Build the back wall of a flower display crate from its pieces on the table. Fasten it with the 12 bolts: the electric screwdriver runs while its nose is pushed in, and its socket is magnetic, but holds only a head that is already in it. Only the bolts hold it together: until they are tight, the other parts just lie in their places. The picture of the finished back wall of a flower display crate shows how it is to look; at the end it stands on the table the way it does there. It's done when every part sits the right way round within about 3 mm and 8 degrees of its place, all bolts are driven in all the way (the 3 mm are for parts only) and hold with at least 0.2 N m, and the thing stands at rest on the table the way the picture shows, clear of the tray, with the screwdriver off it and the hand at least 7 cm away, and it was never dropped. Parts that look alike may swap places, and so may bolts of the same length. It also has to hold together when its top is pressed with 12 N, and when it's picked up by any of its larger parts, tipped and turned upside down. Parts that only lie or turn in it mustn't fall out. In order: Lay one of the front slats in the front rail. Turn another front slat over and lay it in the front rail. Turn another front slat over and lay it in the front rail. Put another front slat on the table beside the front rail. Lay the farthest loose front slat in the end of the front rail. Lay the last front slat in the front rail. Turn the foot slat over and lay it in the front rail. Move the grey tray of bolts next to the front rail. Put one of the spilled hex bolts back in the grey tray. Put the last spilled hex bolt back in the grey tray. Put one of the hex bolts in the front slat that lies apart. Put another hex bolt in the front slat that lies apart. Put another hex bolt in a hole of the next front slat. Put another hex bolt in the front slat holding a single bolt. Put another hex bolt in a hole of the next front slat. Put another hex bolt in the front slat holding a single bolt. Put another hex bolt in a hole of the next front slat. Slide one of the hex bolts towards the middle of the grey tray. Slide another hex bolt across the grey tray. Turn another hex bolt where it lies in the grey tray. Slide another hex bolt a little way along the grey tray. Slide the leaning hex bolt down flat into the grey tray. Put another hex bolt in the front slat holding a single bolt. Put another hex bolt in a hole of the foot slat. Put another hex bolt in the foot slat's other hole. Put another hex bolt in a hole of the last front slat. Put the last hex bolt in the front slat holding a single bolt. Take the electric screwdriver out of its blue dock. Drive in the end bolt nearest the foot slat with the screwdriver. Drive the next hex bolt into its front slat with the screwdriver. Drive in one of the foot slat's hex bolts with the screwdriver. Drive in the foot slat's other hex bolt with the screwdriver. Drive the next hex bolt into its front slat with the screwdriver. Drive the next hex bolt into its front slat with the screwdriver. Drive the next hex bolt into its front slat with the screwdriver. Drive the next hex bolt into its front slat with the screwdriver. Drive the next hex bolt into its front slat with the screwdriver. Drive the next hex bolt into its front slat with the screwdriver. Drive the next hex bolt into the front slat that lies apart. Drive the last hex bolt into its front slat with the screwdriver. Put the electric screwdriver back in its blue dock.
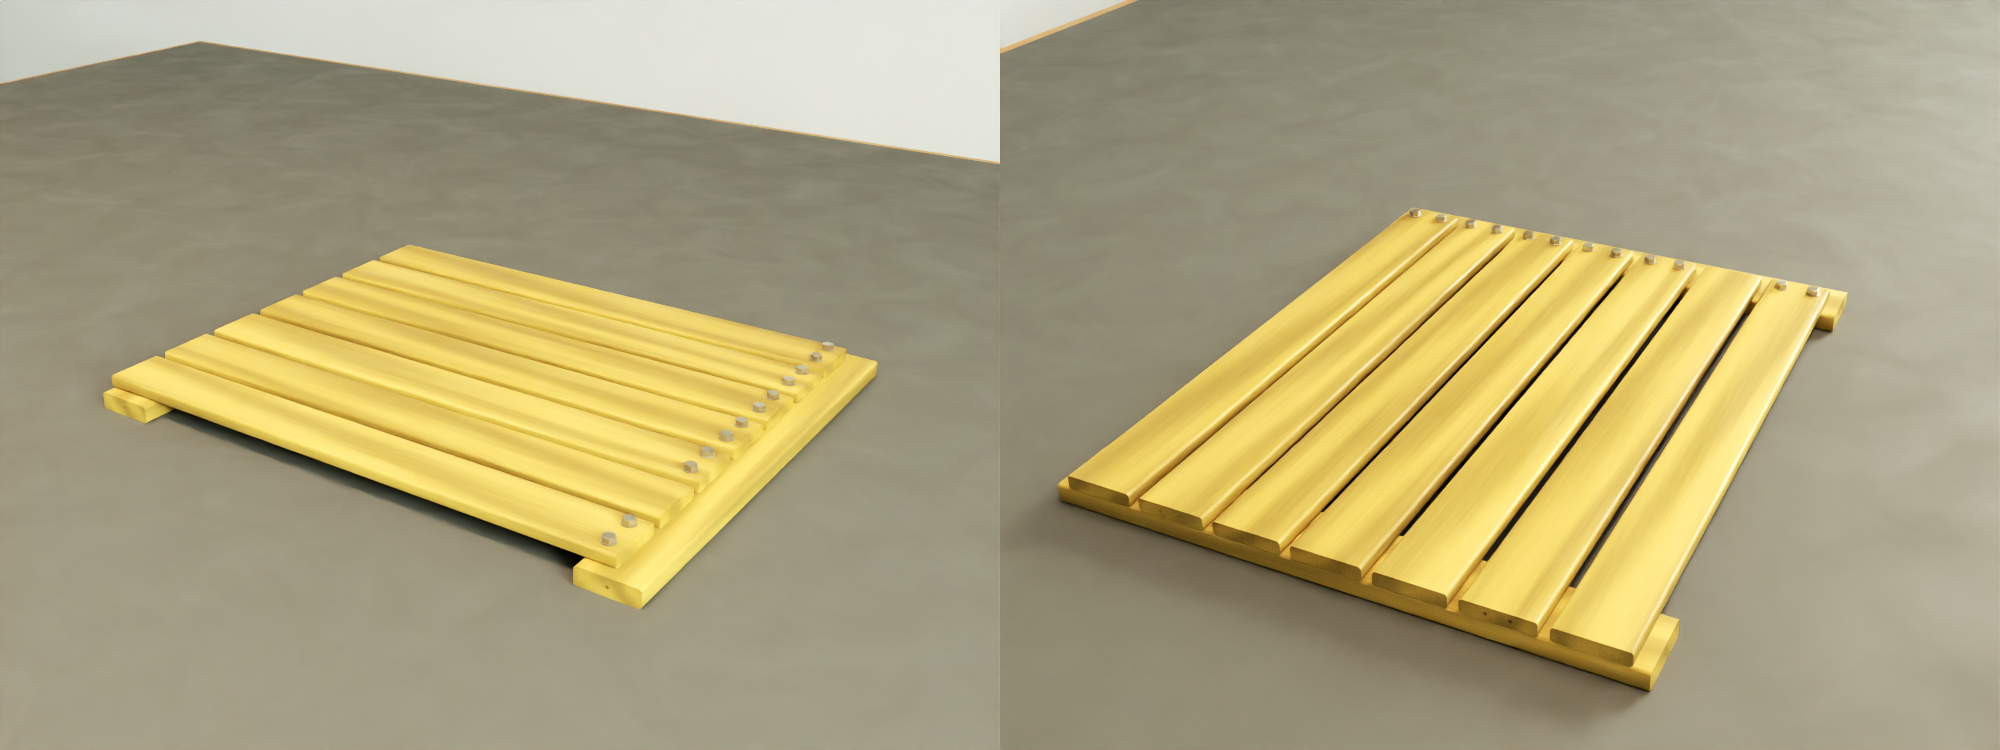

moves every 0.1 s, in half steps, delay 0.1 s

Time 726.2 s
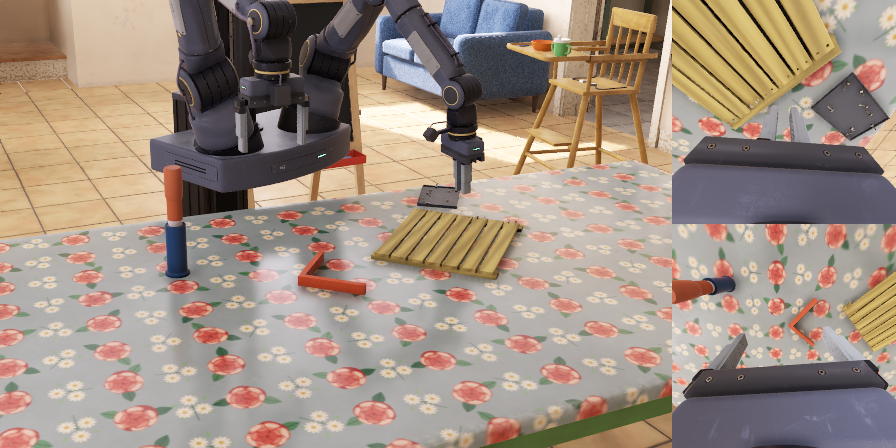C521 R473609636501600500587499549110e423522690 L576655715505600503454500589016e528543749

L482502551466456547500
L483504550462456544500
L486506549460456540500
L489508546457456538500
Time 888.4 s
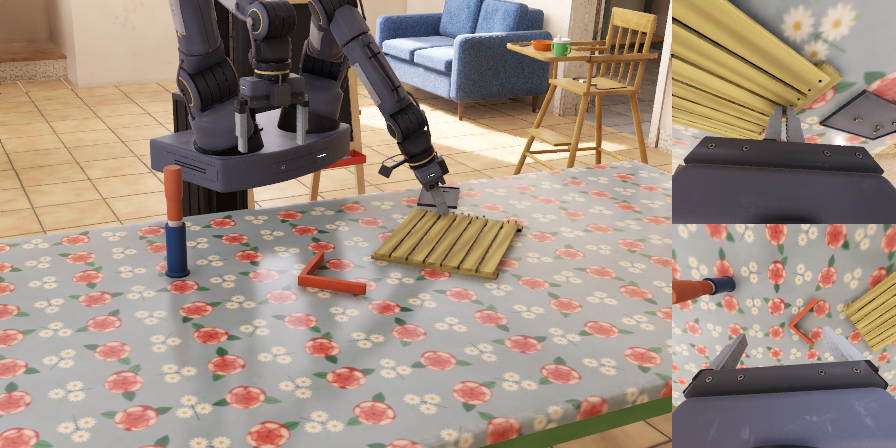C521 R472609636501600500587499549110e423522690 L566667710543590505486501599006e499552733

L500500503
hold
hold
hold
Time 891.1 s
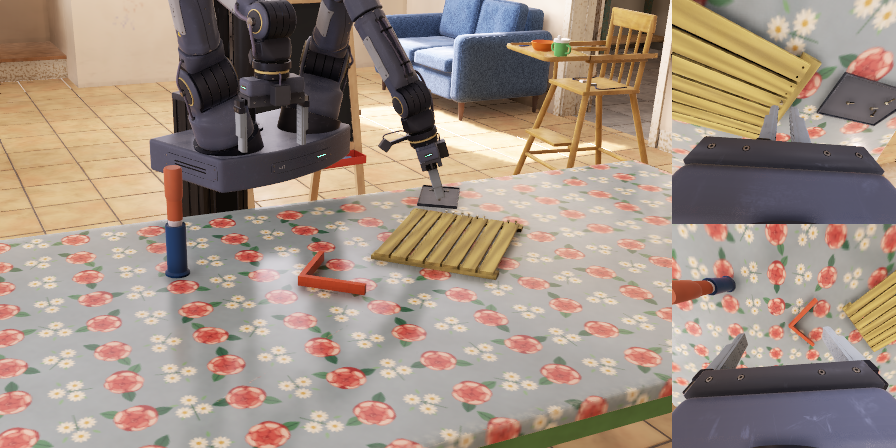C521 R472609636501600500587499549110e423522690 L563657712530595498504500600016e510539746

L496496529510552540500
L495498534515552541500
L496502536518554540500
L499504539522554538500
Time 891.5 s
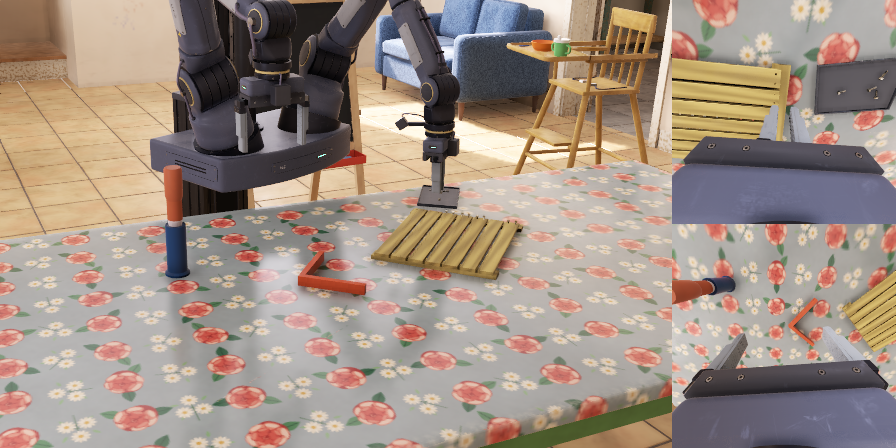C521 R473609636501600500587499549110e423522690 L562656718501600500540500592016e534537760

L499504542526554536500
L501502543529554531500
L504504542533554529500
L506504542535554526500
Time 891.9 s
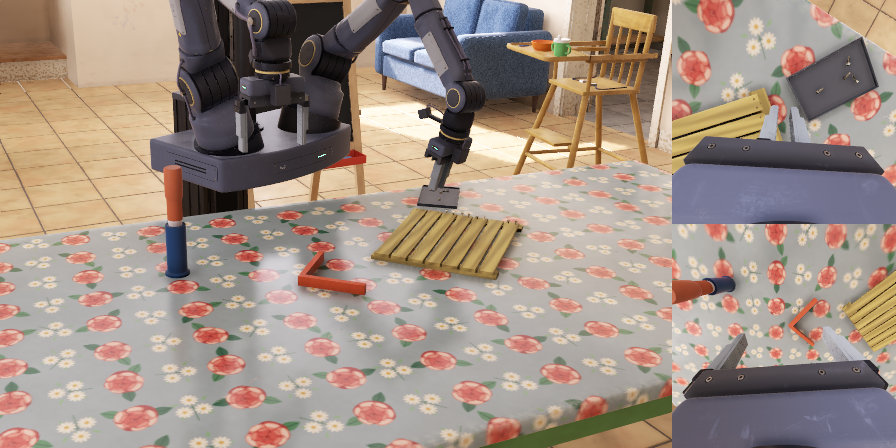C521 R473609636501600500587500549110e423522690 L562657726479595522572500569016e545545760

L508506543538554523500
L509508542540554517500
L512510538541552512500
L513512539540550510500
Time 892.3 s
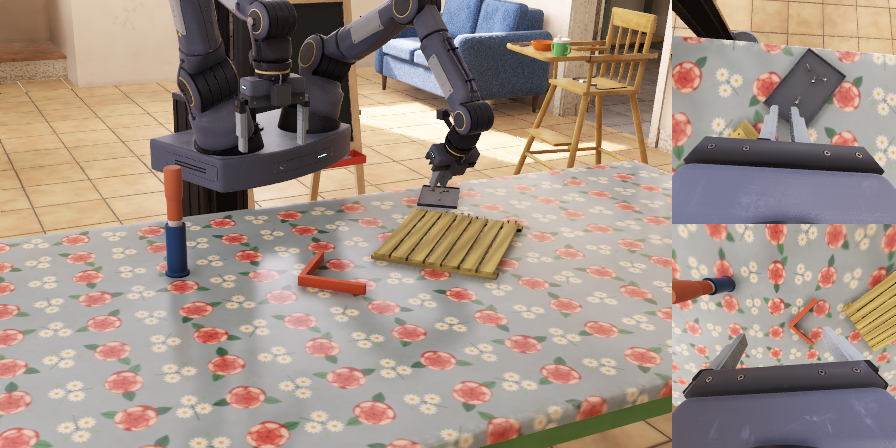C521 R473609636501600500587500549110e423522690 L564658735479581555594500535016e547557751

L513514537536546504500
L510518527529536501500
L506522519522528501500
L505522514513516499500
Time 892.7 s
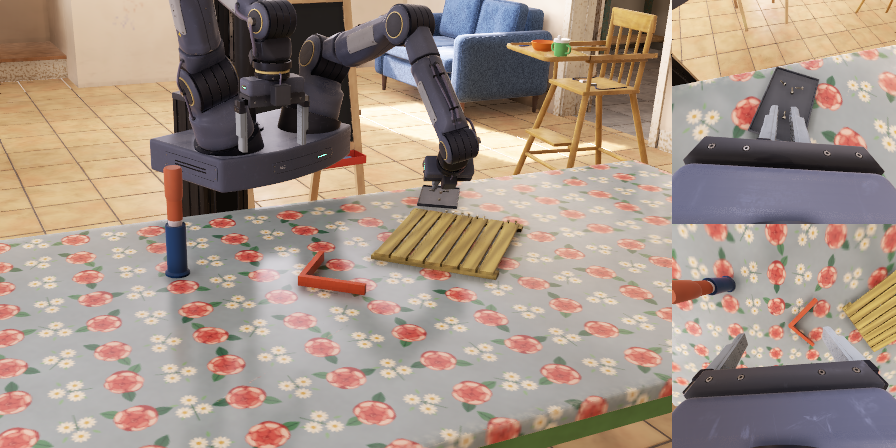C521 R472609636501600500587500549110e423522690 L567661741498563578600499503016e543567742

L502518507506508499500
L501514506
hold
L500502503
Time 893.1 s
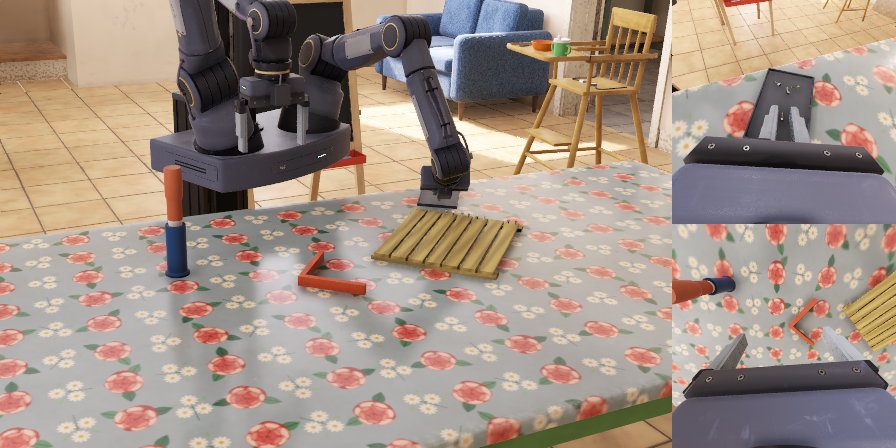C521 R473609636501600500587500549110e423522690 L567665743504557582600500495016e541571739

L499500502
hold
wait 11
L500500503500500500497
L499504502500502500500
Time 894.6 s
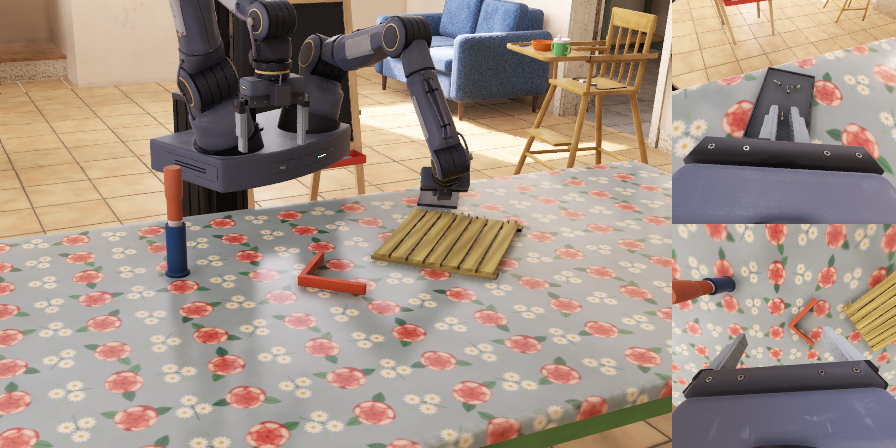C521 R473609636501600500587500549110e423522690 L567666743504557582600500496016e541572739

L499508502500504500507
L499508502500504500500
L499508504500504500500
L500508503
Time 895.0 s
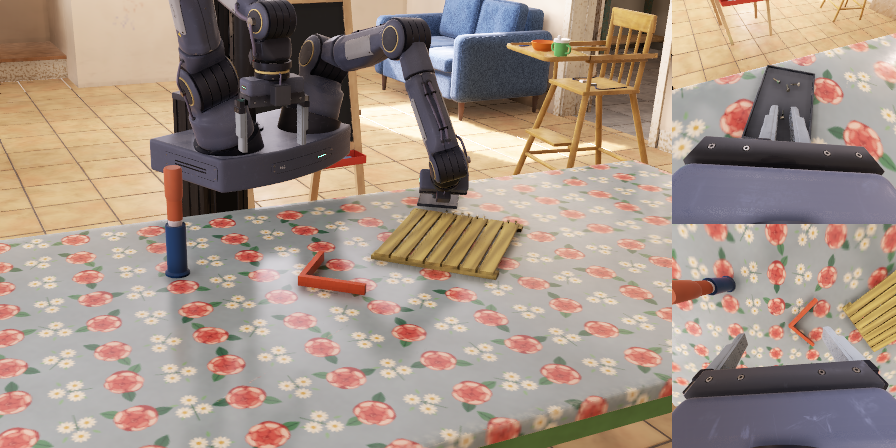C521 R473609636501600500587500549110e423522690 L567667743506557582600500493016e541573738

L499508502
L500506503
L499506504
L499498502
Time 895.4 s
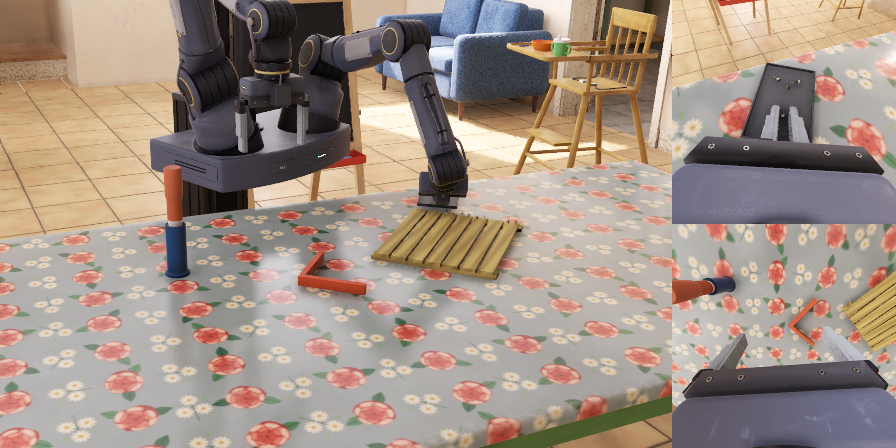C521 R472609636501600500587500549110e423522690 L567669743506557582600500492013e541574738

L499500502
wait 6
L500500503500500500487
hold
hold
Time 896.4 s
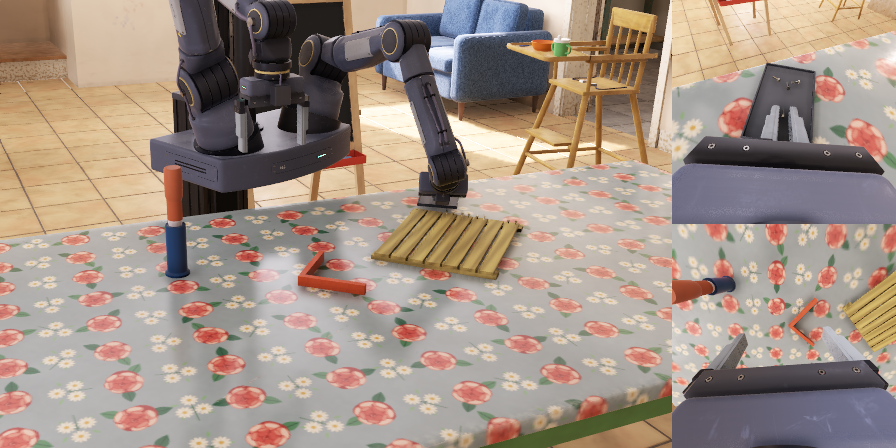C521 R472609636501600500587500549110e423522690 L567669743506557582600500492013e541574738

hold
hold
hold
L499498504
L499492504
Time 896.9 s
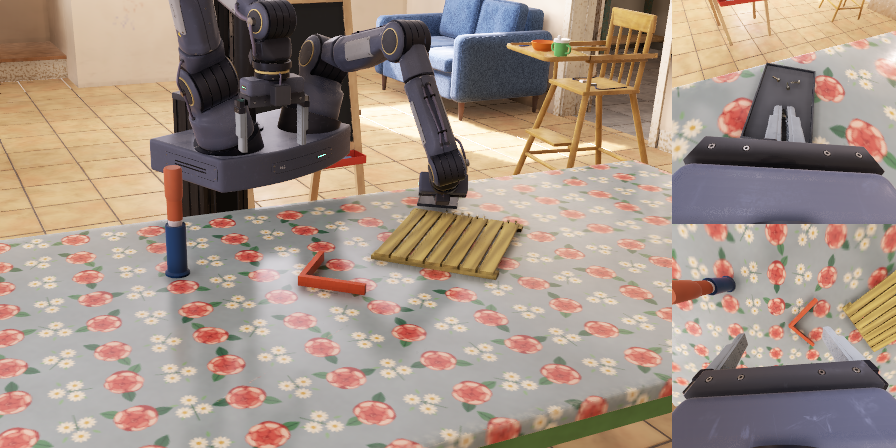C521 R472609636501600500587500549110e423522690 L567669743506557582600500492006e541574738

L498486503
L497484500
L497484500
hold
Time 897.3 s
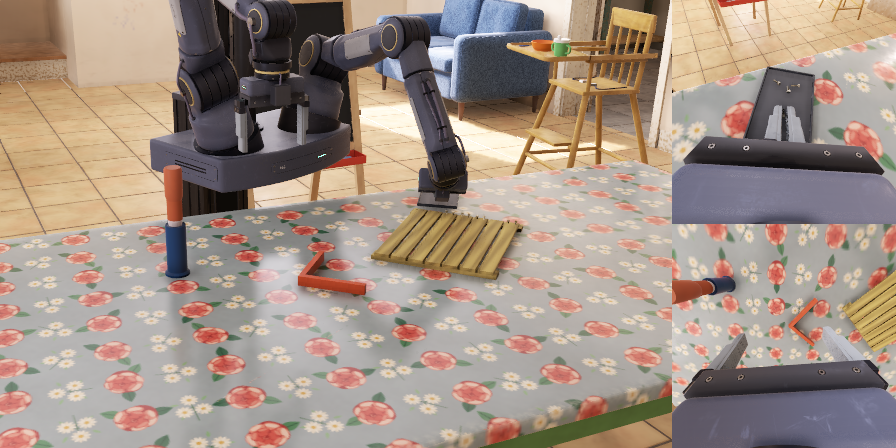C521 R472609636501600500587500549110e423522690 L567666743506557582600500492006e541572738

hold
hold
L500498503
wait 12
L499496502498498499500
L500492500
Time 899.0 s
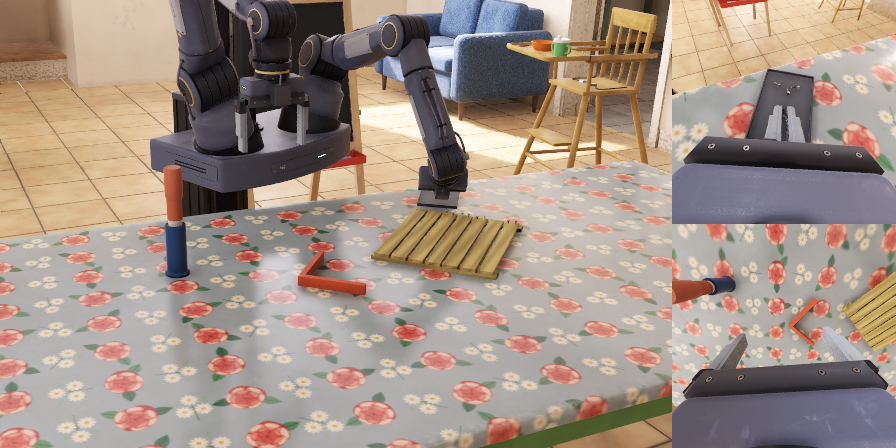C521 R473609636501600500587500549110e423522690 L567665743506557582600500492006e540571739

L498488496493492500500
L493484490487484501500
L489482485477472501500
L487482478470460498500
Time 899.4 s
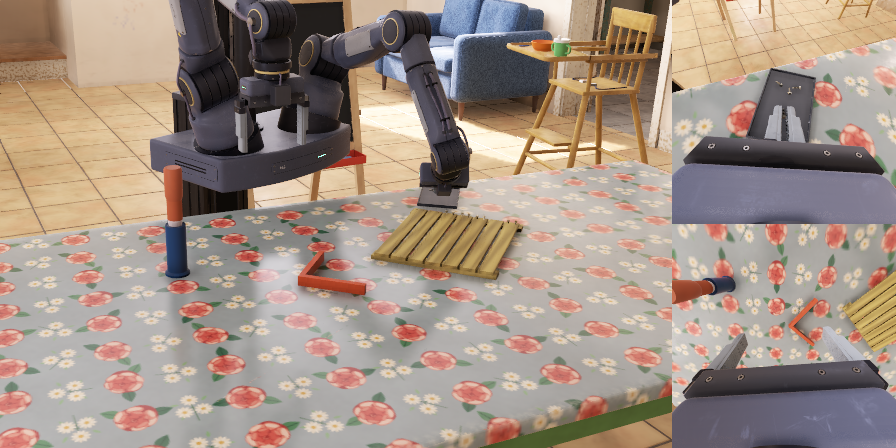C521 R472609636501600500587500549110e423522690 L566663742502561579600499498006e541568740

L486484472462452494500
L485488467458448489500
L487490463459446485500
L490490463460444480500
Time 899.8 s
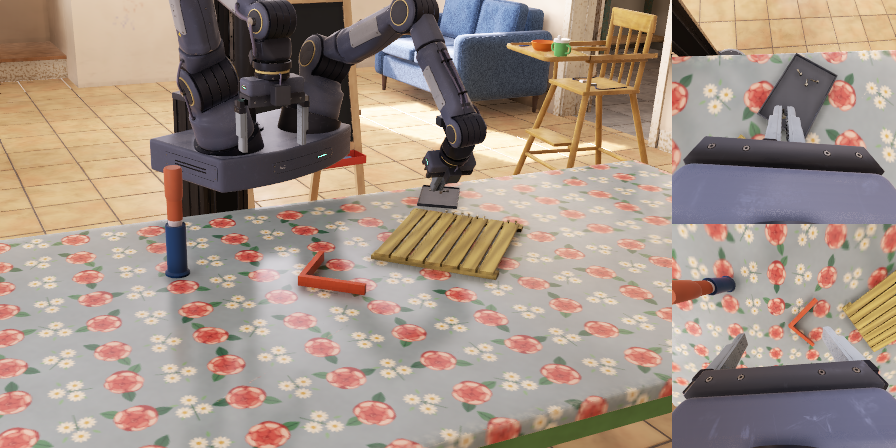C521 R473609636501600500587500549110e423522690 L563661736482579559595498531006e546558750

L490492463461444479500
L493494462463444473500
L494494464465444470500
L496494462470444466500
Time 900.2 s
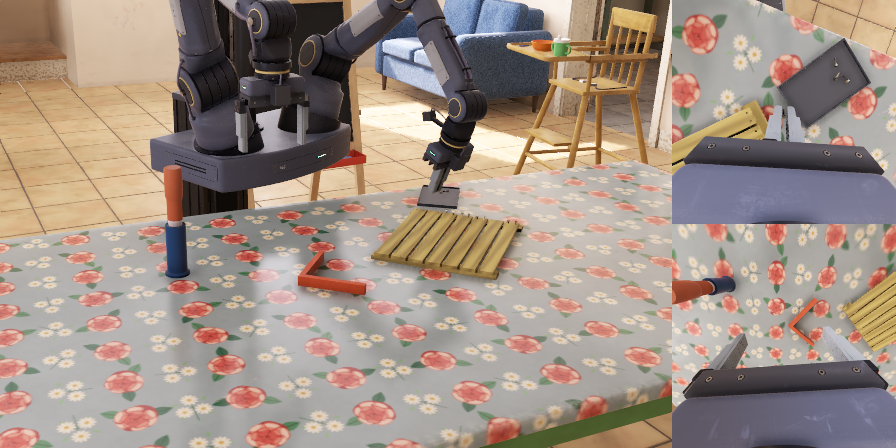C521 R473609636501600500587500549110e423522690 L561659728480594526575498566006e545547759

L497494463474444464500
L500496466478446462500
L501496468481444459500
L501498471488444456500
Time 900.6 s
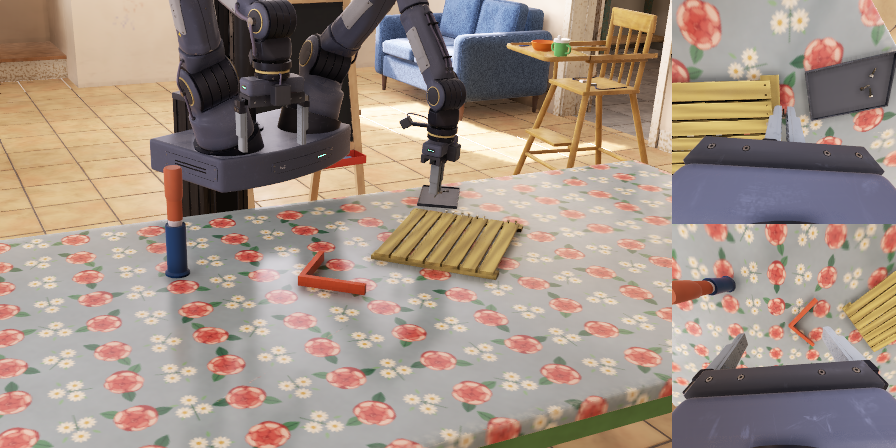C521 R473609636501600500587500549110e423522690 L561659720500600503542498591006e535538759

L502500474492446457500
L501502478495450459500
L502504484497456463500
L503510490500466470500
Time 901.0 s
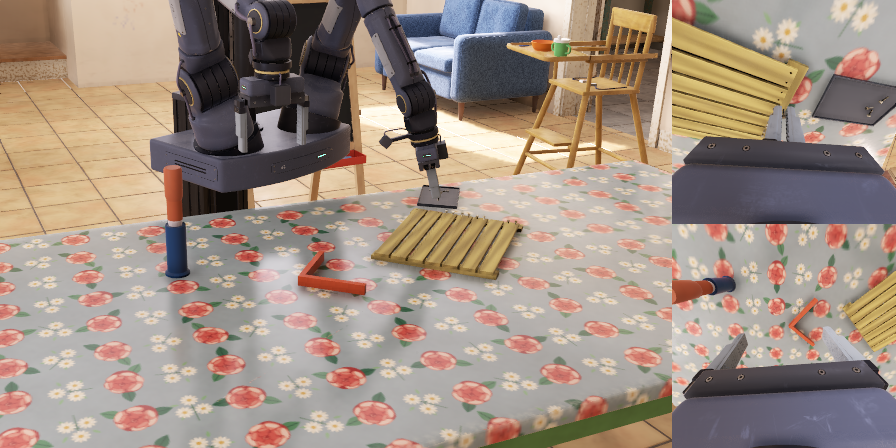C521 R472609636501600500587500549110e423522690 L562659714529596502503497600006e511539745

L502516494501478481500
L501520498502488491500
L502518501
L500512500
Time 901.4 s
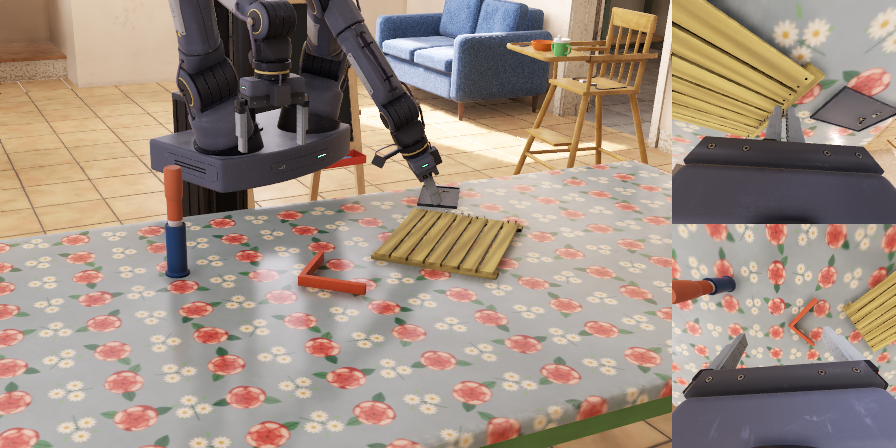C521 R472609636501600500587500549110e423522690 L562662712543590509485498599006e496548736

L499508502
hold
hold
hold
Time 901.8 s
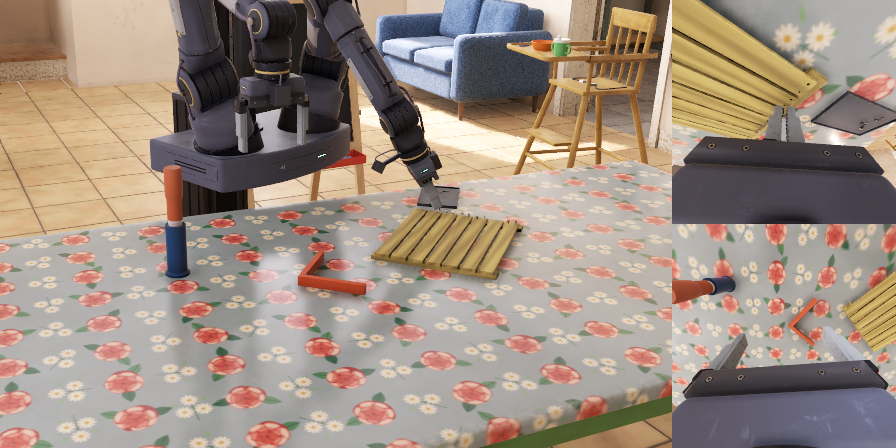C521 R473609636501600500587500549110e423522690 L562664712543590509484498599006e496550735

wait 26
L499500502
L498504503
L498506503
hold
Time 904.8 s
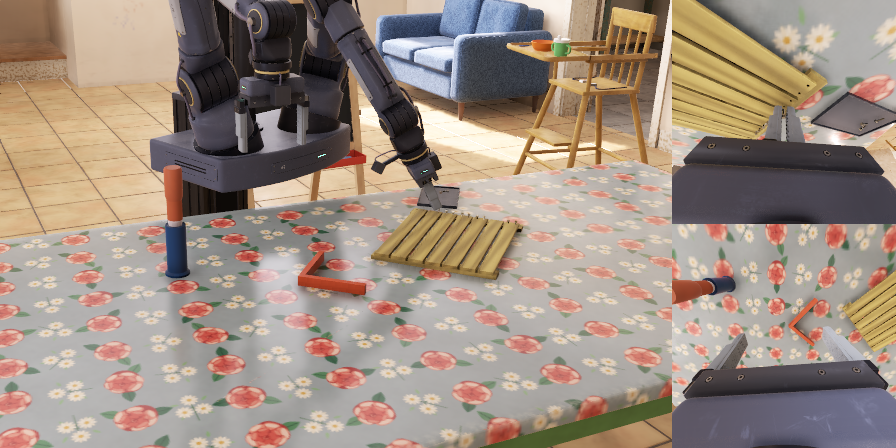C521 R472609636501600500587500549110e423522690 L562665712543590509484498599006e496550735

hold
L500500503
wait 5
L500500503
L500504503
L498506503
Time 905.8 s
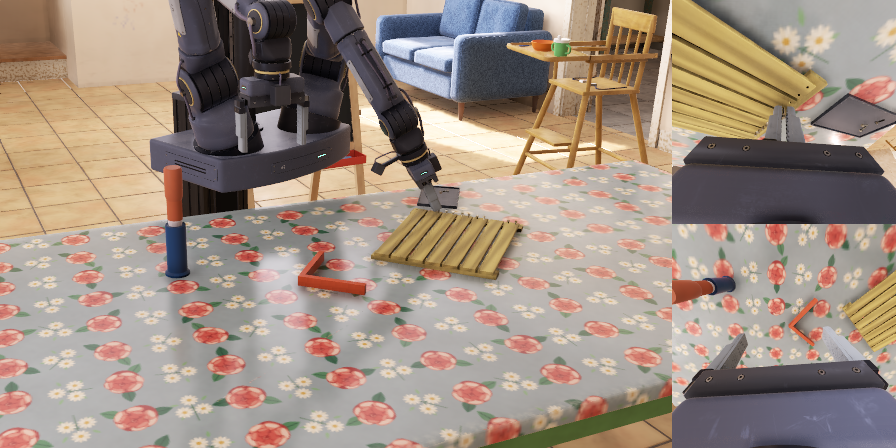C521 R472609636501600500587500549110e423522690 L562665712543590509484498599006e496551734

L498506503
L499506504
L499504504
L498504503
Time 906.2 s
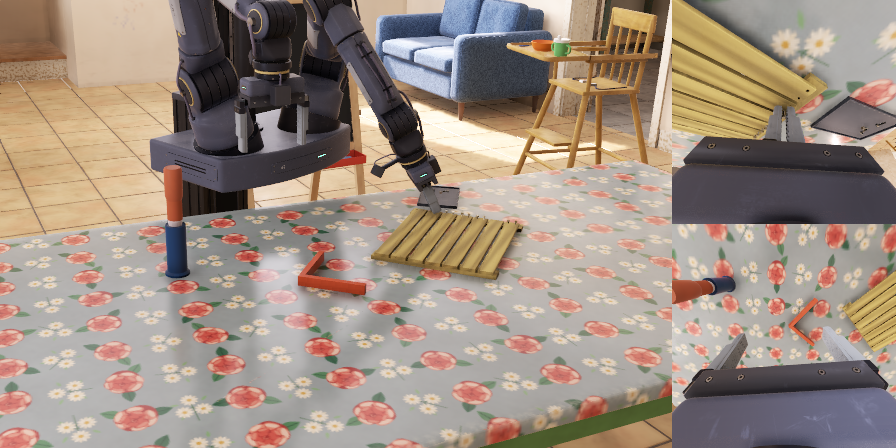C521 R472609636501600500587500549110e423522690 L562667712543590509484498599006e496552734

L499506502
hold
L500498503
hold
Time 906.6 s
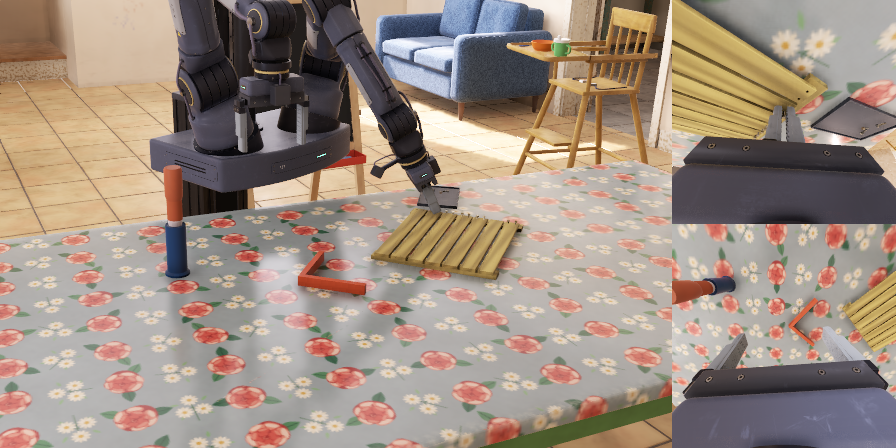C521 R472609636501600500587499549110e423522690 L562667712543590509484498599006e496552733

hold
hold
hold
hold
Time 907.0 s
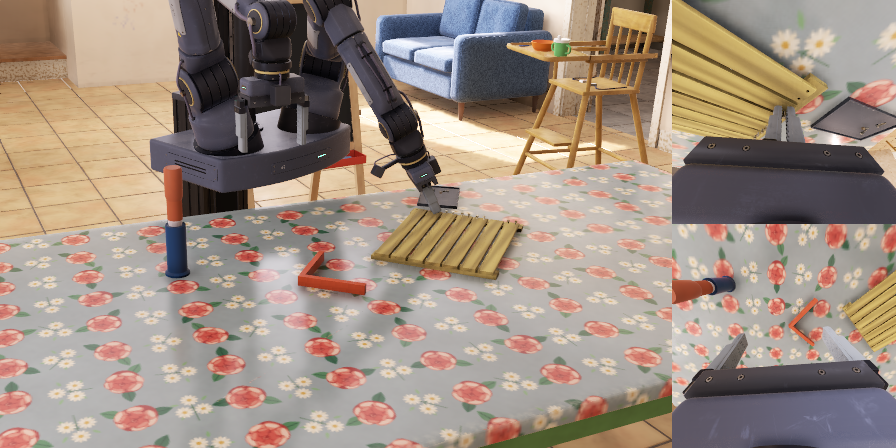C521 R472609636501600500587499549110e423522690 L562667712543590509484498599006e496552734

hold
hold
hold
hold
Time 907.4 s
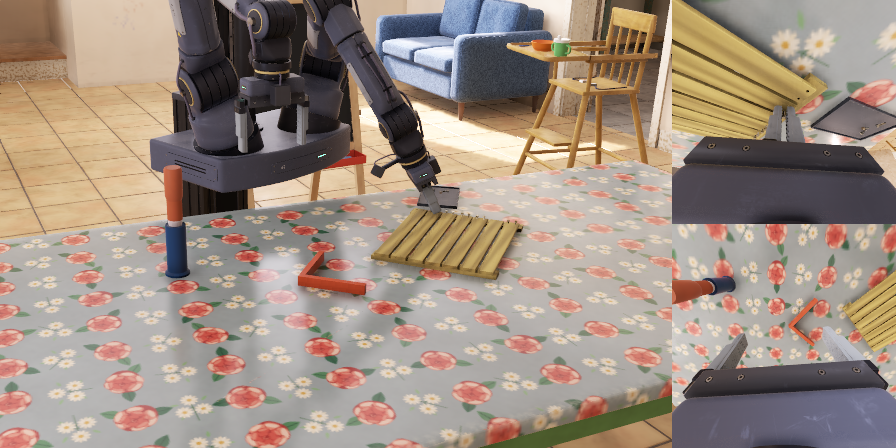C521 R472609636501600500587499549110e423522690 L562667712543590509484498599006e496552734

hold
hold
hold
hold
hold
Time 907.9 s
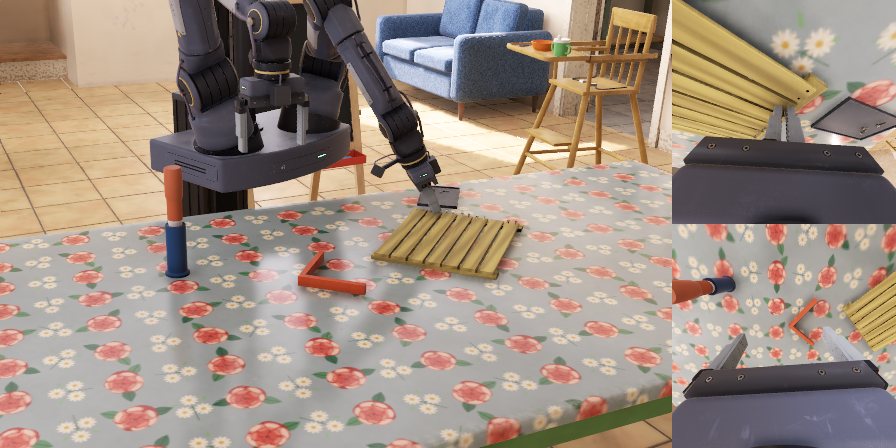C521 R472609636501600500587500549110e423522690 L562667712543590509484498599006e496552734

hold
hold
hold
hold
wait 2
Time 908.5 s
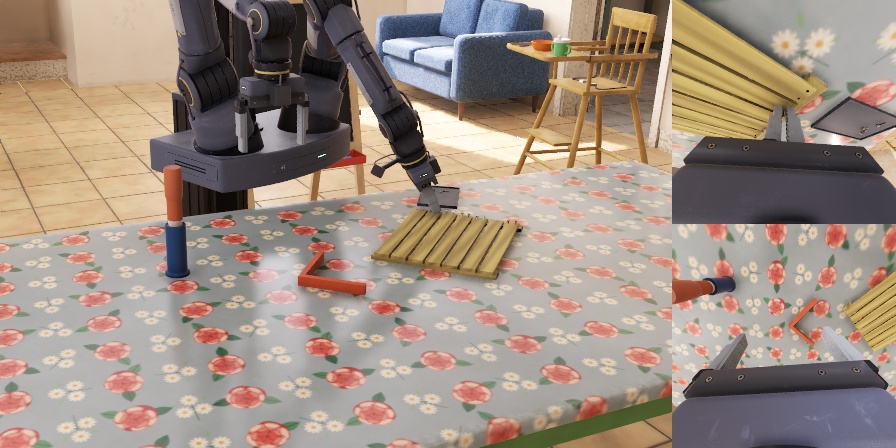C521 R472609636501600500587499549110e423522690 L562667712543590509484498599006e496552734

hold
hold
hold
hold
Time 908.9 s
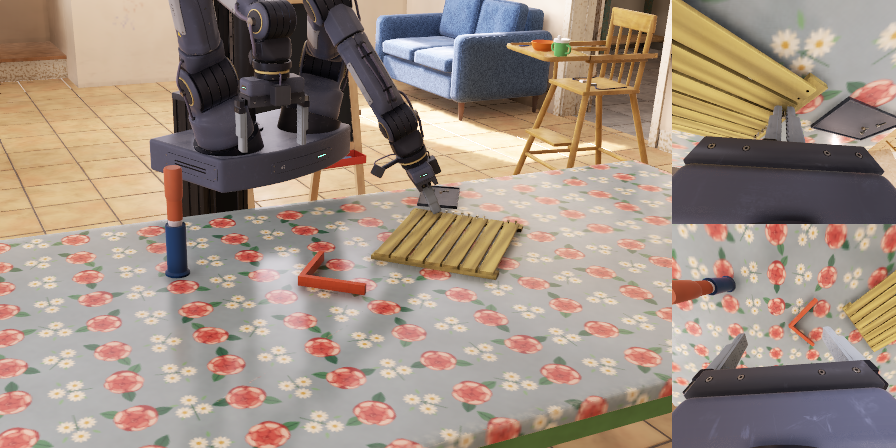C521 R472609636501600500587500549110e423522690 L562667712543590509484498599006e496552734

hold
hold
hold
hold
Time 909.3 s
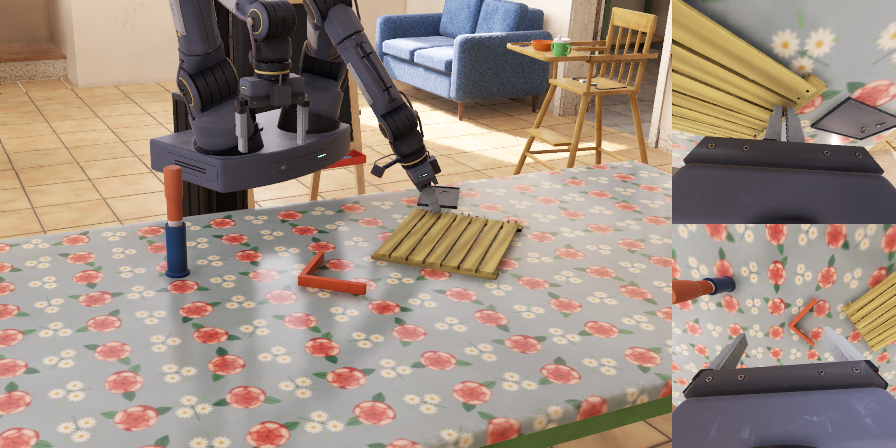C521 R472609636501600500587500549110e423522690 L562667712543590509484498599006e496552734

hold
hold
hold
hold
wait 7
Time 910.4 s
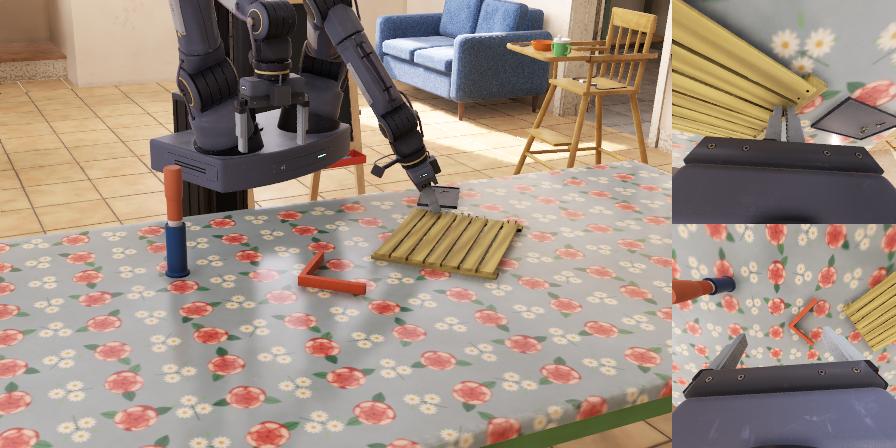C521 R472609636501600500587500549110e423522690 L562667712543590509484498599006e496552734

hold
hold
hold
hold
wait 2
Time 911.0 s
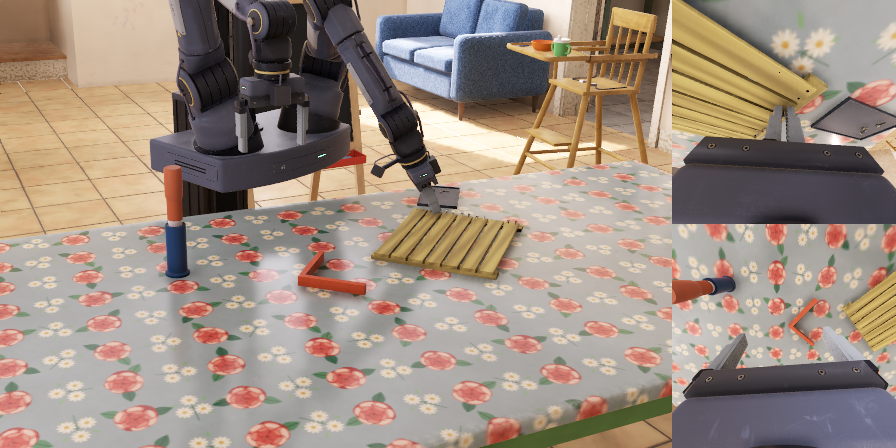C521 R472609636501600500587500549110e423522690 L562667712543590509484498599006e496552734

hold
hold
hold
hold
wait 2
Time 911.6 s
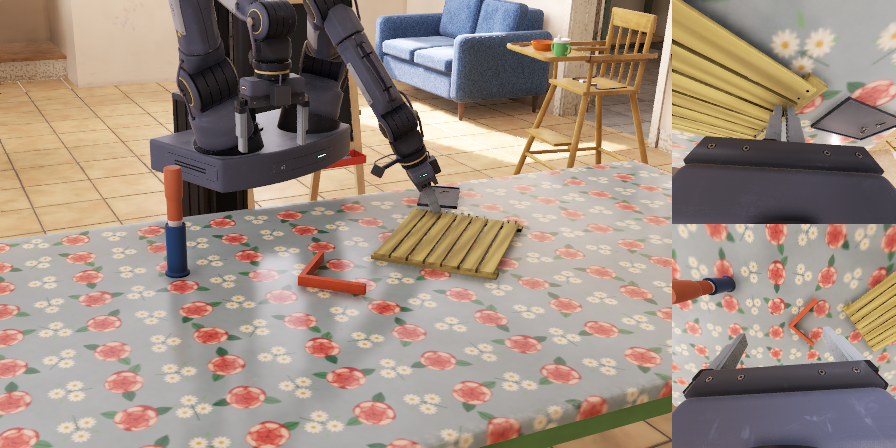C521 R472609636501600500587499549110e423522690 L562667712543590509484498599006e496552734

L498500503500500500514
L499500504500500500506
hold
hold
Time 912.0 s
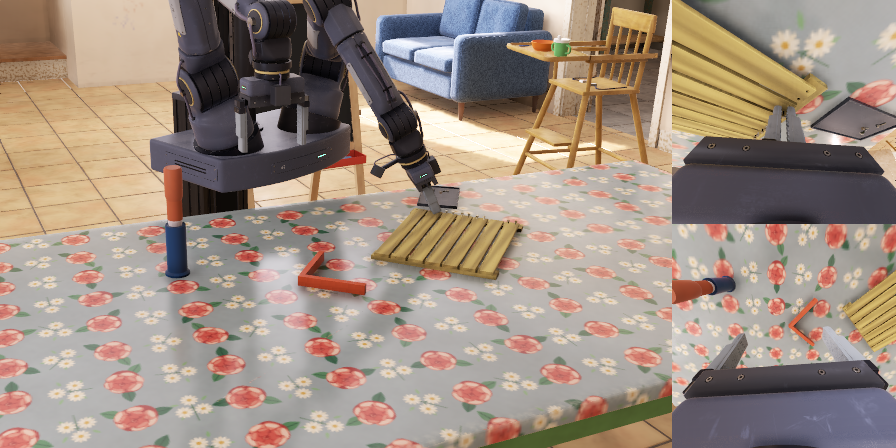C521 R472609636501600500587499549110e423522690 L562667712543590509484498599014e496552734

hold
hold
L499498502
L497492500
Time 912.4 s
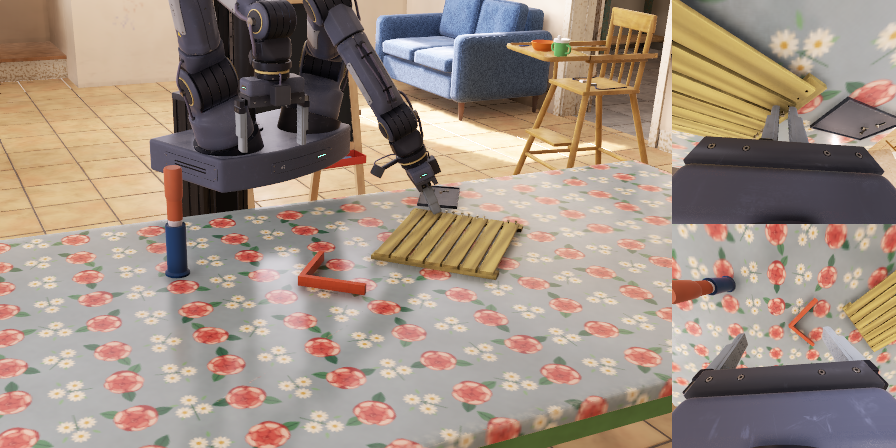C521 R472609636501600500587500549110e423522690 L562667712543590509484498599012e496552734

L494484501
L493470502
L494462505499504504504
L494458508497514510500
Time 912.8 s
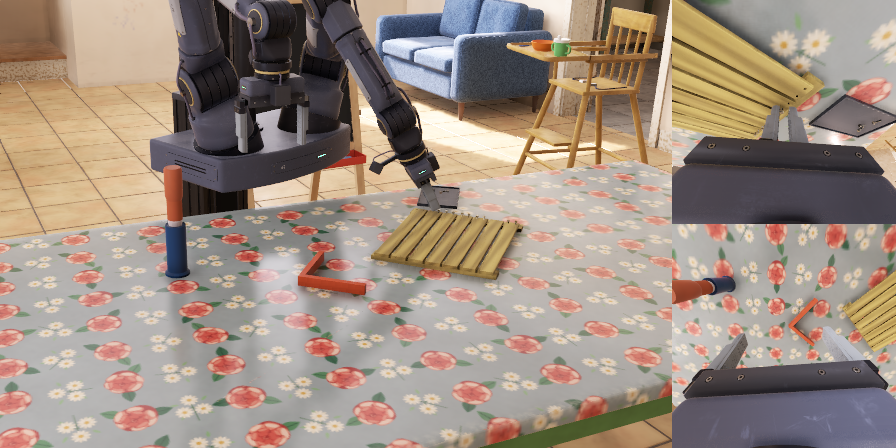C521 R472609636501600500587500549110e423522690 L561664712543590509484498599012e495549735

L495464516499522519500
L498472523500532527500
L502480531502540534500
L503488537503546540500
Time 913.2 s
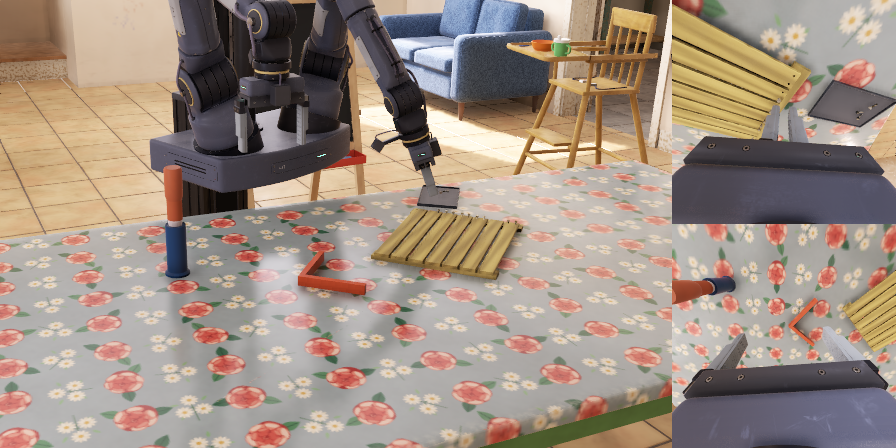C521 R472609636501600500587499549110e423522690 L559656715532595503500497600012e506538745

L505492541506550542500
L505494544511552543500
L506498546515552541500
L506502549520552540500
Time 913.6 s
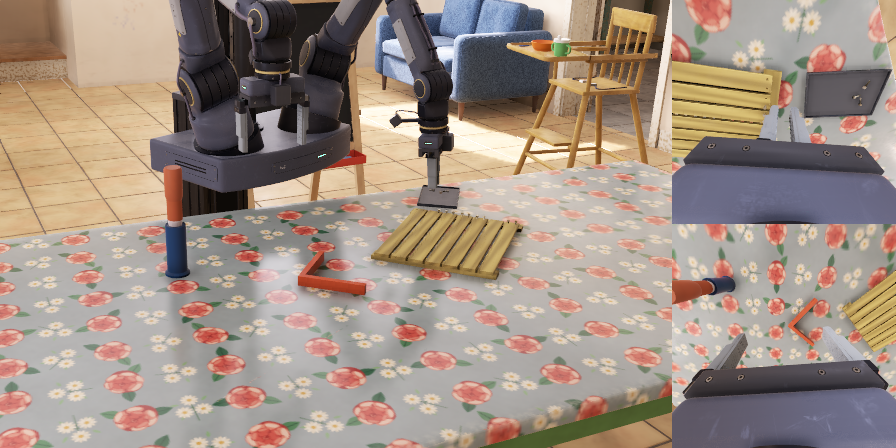C521 R473609636501600500587499549110e423522690 L560655723503600501535497593016e532534762

L507504552524552538500
L506504556528552536500
L506504556529552531500
L507508558533552529500
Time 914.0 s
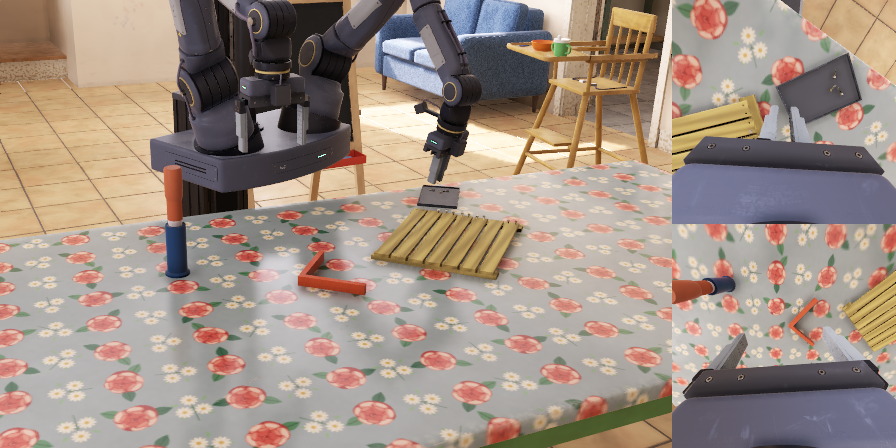C521 R473609636501600500587500549110e423522690 L562655733480596521568498573016e545541765

L511512555535552526500
L516514556539552521500
L519514556540552517500
L518516553539550514500
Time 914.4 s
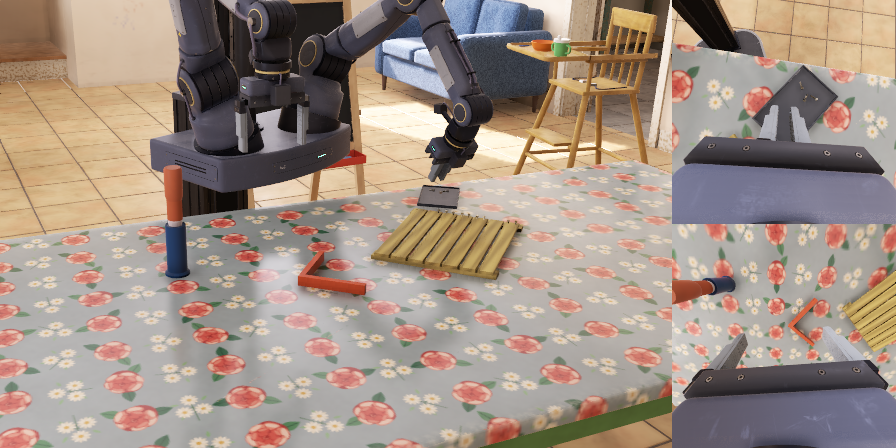C521 R473609636501600500587500549110e423522690 L564657745477582553591499542016e549552758

L519518546536544509500
L516520536531536505500
L513520527523526502500
L509522519514518501500
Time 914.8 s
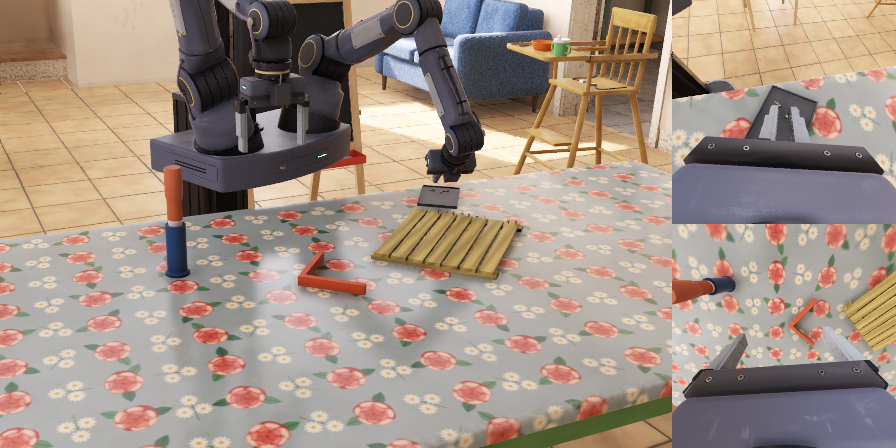C521 R473609636501600500587500549110e423522690 L568661754492563577599500511016e548562749

L505520511507510500500
L501516506
L500510503
hold
